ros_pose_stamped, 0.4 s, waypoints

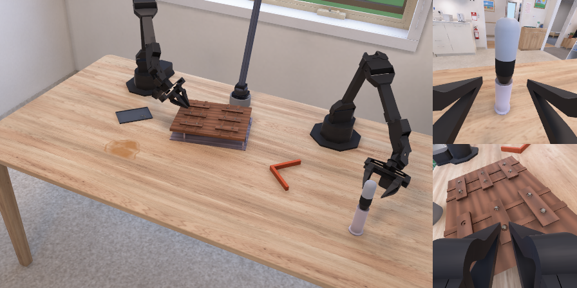R 284 -138 100, -3 73 -68, 99 -9 -13, 11. L 525 666 141, 92 -27 -29, -28 -96 0, 62. Camera 1721 614 1085, -74 -31 -59, -42 91 4
right_pose: {position: {x: 0.2835, y: -0.1375, z: 0.0996}, orientation: {x: -0.693, y: -0.601, z: -0.251, w: 0.310}}
right_gripper: {position: 0.0112}
left_pose: {position: {x: 0.5253, y: 0.6664, z: 0.1413}, orientation: {x: 0.795, y: -0.114, z: 0.589, w: 0.086}}
left_gripper: {position: 0.0624}

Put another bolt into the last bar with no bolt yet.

right_pose: {position: {x: 0.3040, y: -0.1776, z: 0.1098}, orientation: {x: -0.783, y: -0.511, z: -0.144, w: 0.324}}
left_pose: {position: {x: 0.5250, y: 0.6662, z: 0.1420}, orientation: {x: 0.795, y: -0.115, z: 0.589, w: 0.084}}
